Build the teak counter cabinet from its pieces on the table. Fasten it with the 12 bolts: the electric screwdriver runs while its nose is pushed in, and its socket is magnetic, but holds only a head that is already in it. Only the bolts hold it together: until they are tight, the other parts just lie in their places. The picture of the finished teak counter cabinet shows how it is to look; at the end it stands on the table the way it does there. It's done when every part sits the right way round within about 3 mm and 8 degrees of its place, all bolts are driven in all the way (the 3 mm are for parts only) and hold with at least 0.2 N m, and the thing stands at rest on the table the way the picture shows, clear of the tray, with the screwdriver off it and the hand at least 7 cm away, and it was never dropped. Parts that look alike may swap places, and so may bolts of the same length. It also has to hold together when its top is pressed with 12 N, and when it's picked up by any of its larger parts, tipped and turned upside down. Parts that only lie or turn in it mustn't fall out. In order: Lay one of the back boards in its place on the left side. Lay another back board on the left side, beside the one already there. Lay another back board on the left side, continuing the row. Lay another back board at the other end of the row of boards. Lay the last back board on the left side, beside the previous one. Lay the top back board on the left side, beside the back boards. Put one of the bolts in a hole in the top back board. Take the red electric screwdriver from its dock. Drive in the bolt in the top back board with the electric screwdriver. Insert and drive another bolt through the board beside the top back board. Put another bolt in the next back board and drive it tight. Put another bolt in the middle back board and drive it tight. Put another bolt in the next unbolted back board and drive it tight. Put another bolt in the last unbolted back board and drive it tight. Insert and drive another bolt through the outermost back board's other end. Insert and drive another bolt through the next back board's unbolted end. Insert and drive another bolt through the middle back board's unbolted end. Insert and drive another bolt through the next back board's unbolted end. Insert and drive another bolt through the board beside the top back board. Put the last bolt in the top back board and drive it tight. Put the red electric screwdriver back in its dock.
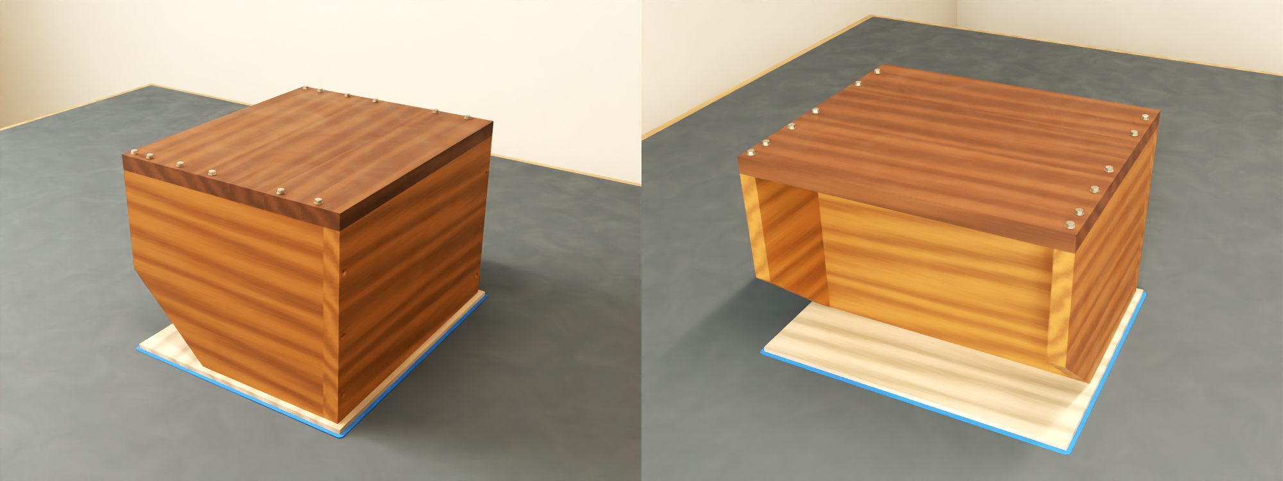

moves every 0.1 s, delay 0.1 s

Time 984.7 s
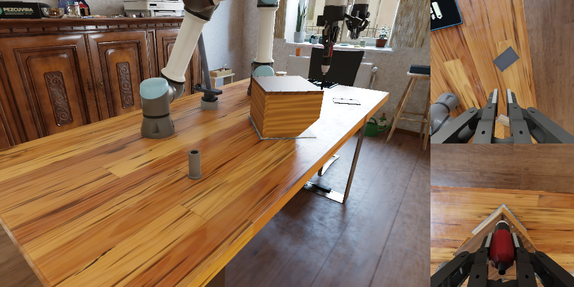C525 R606532525501600500439501421031 L692527658500600500559500419013

R500505500
hold
hold
hold
hold
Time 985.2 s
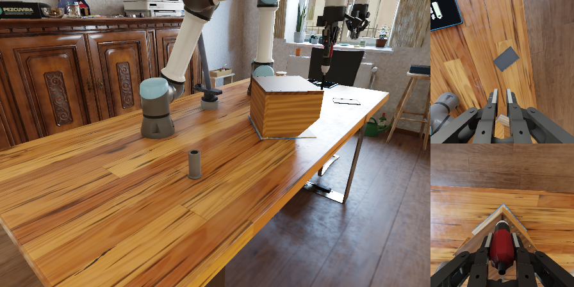C525 R606532525501600500439501421031 L692527658500600500559500419013

hold
hold
R499504500
hold
R500504500
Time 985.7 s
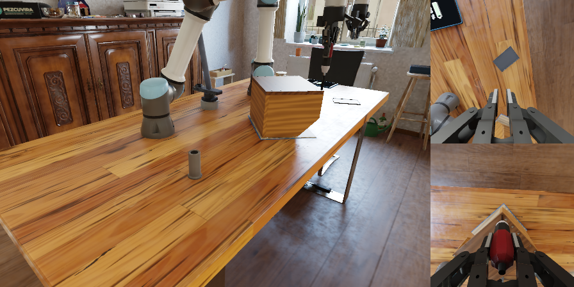C525 R606532525501600500439501421031 L692527658500600500559500419013

R500505500
hold
hold
hold
hold
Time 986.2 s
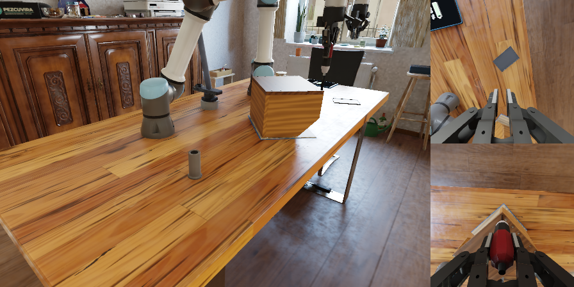C525 R606533525501600500439501421031 L692527658500600500559500419013

R500505500500501500500
hold
hold
hold
R500500500500501500500
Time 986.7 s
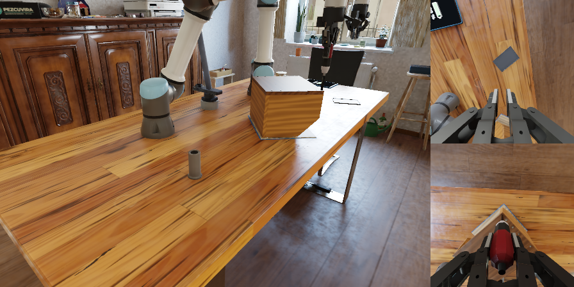C525 R606533525502600500439501421031 L692527658500600500559500419013

hold
hold
hold
hold
hold
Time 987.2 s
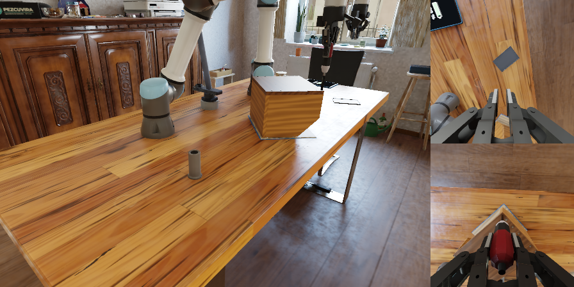C525 R606532525502600500439501421031 L692527658500600500559500419013

hold
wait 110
R500500500
R500498500500499500500
R499494499
R497488498
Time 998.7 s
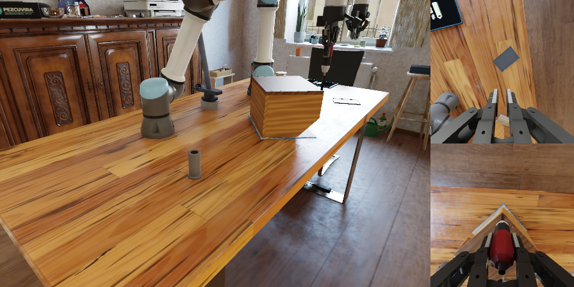C525 R606532525502600500439501421031 L692527658500600500559500419013

R491484495
R485487492
R477493485
R470497480
R463502475
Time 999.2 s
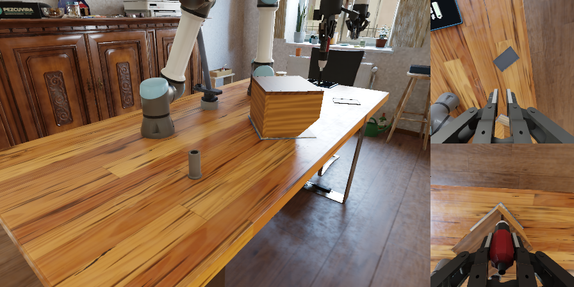C525 R600527521502600500439501421031 L692527658500600500559500419013

R460507474
R457509472
R457507472
R457506472
R457507472
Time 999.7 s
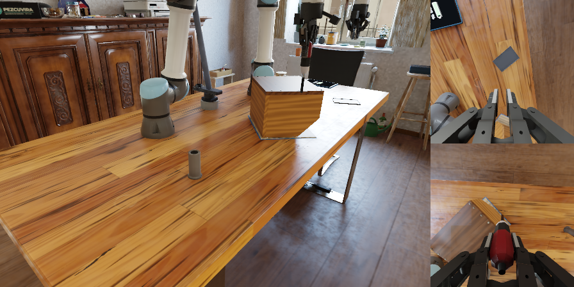C525 R578531506502600501439502421031 L692527658500600500559500419013

R456508471
R456509472
R457509473
R457508473
R456508473
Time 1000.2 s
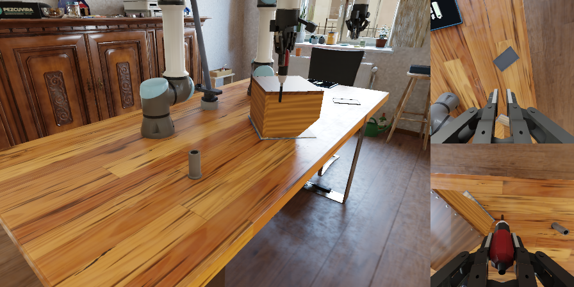C525 R555536491502600501439502421031 L692527658500600500559500419013

R457507473
R458506473
R458506472499500502500
R459507472
R459508471500500501500
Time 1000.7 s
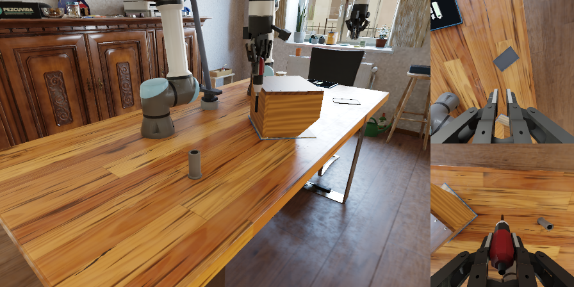C525 R531540477502600500439501420031 L692527658500600500559500419013

R458508471
R458508471
R457508471
R457508472499499501500
R457508473
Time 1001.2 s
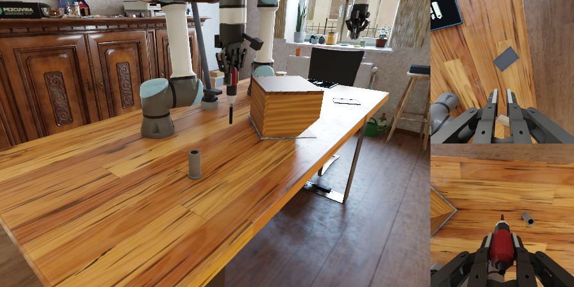C525 R509545461502600501439502420031 L692527658500600500559500419013

R457509473
R461511476
R466513478
R474514483
R482513487
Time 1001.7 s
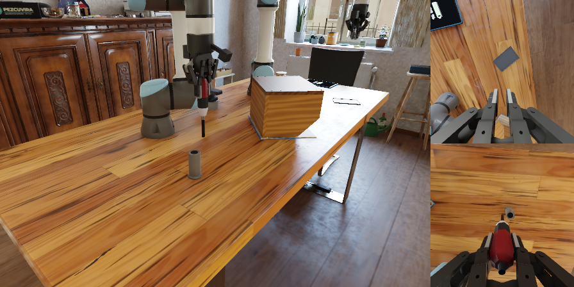C525 R489551449502600500440501420031 L692527658500600500559500419013

R490511493
R496508496
R499505499
hold
hold
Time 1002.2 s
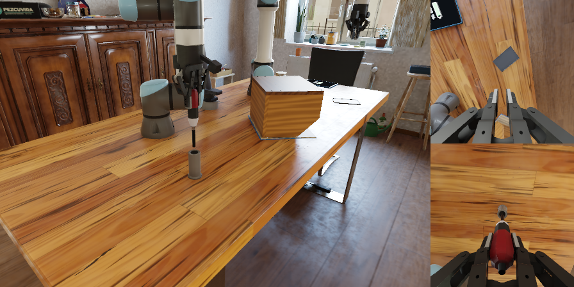C525 R482557445501600500440500420031 L692527658500600500559500419013

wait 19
R500500500
R500502500
R501507500
R501513500
R500519500
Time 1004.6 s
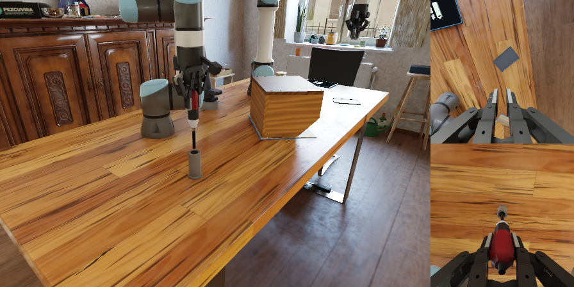C525 R482559445501600500440500420031 L692527658500600500559500419013

R500524500
R501528500
R501529501
R500525501
R500520501
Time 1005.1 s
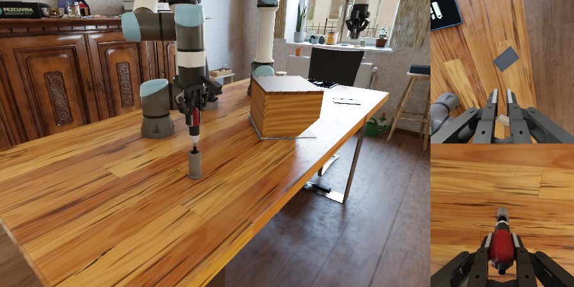C525 R483571444501600500440501420031 L692527658500600500559500419013

R499513500
R499508500
hold
hold
R500499500
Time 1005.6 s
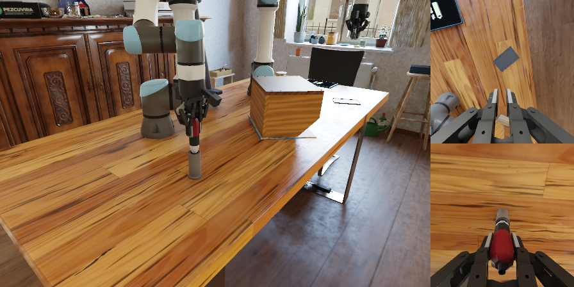C525 R482579445501600500440500420031 L692527658500600500559500419013

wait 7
R500500500
R500502500
R500503499
R500504499
R500504500
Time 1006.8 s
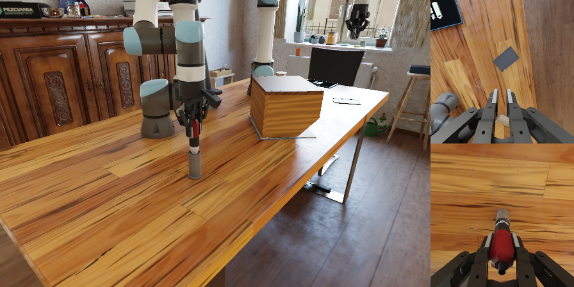C525 R482580445501600500440500420031 L692527658500600500559500419013

R500503500
R500503500
R500503499
R500504499
R500499500
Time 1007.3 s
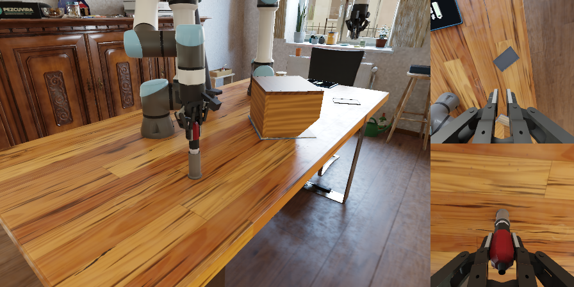C525 R482582445500600500440500420031 L692527658500600500559500419013

hold
hold
hold
hold
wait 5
R500500499500500500522
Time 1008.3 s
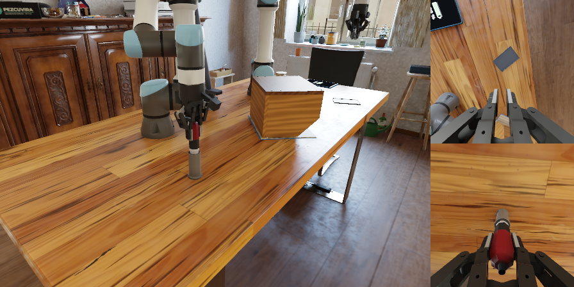C525 R482582445501600500440500420031 L692527658500600500559500419013

hold
hold
hold
hold
R501495500
R501489501
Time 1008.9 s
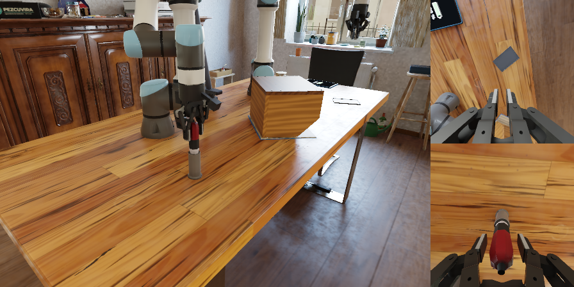C525 R482582444501600500440500420053 L692527658500600500559500419013

R500479500
R499470500
R499463500
R500459501
R500457501
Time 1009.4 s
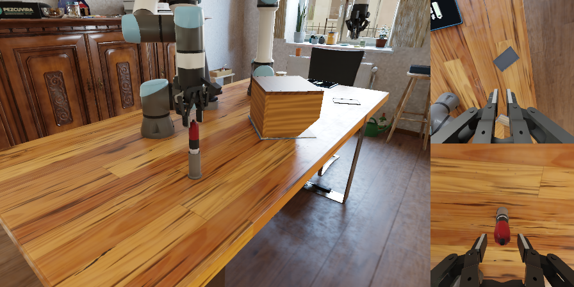C525 R482569445501600499440500420053 L692527658500600500559500419013

R500460501
R500467500
R501478500
R501489500
hold
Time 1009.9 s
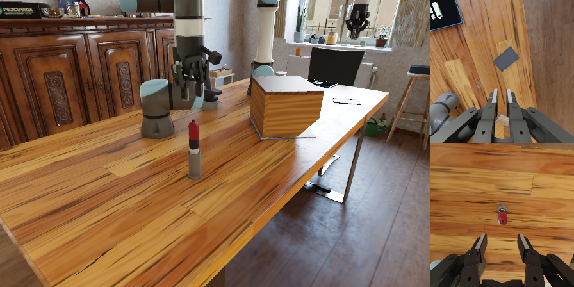C525 R482551445501600499440500420053 L692527658500600500559500419013

hold
hold
hold
hold
hold
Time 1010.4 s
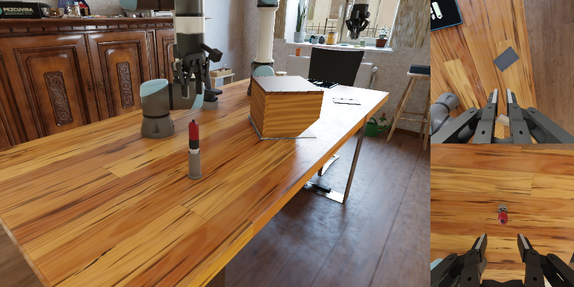C525 R482550445501600500440500420053 L692527658500600500559500419013

hold
hold
hold
hold
hold
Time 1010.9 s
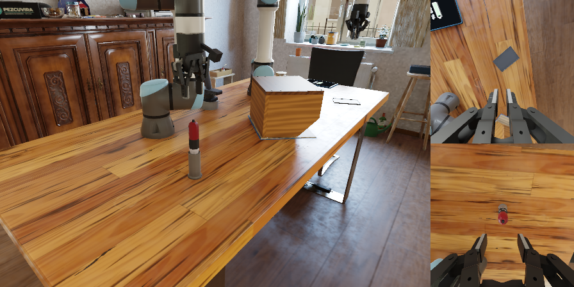C525 R482550445501600500440500420053 L692527658500600500559500419013

done
